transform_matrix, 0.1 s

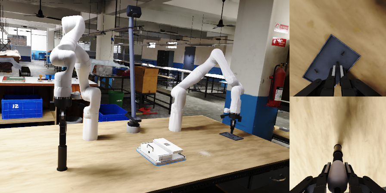R 403 -554 199, 0 1 -100, 99 -17 0, 34. L 288 687 40, 0 0 -100, -66 75 0, 8. Camera 1456 -725 551, -86 47 -18, 47 88 8
right matrix: 0.170 0.985 0.003 0.403 0.985 -0.170 0.006 -0.554 0.006 0.001 -1.000 0.199; gripper: 0.034
left matrix: -0.751 -0.660 -0.002 0.288 -0.660 0.751 0.002 0.687 0.000 0.002 -1.000 0.040; gripper: 0.008

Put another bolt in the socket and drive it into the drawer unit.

right matrix: 0.169 0.986 0.001 0.403 0.986 -0.169 0.007 -0.554 0.007 0.000 -1.000 0.199; gripper: 0.000
left matrix: -0.754 -0.657 -0.002 0.289 -0.657 0.754 -0.001 0.687 0.002 0.001 -1.000 0.030; gripper: 0.009
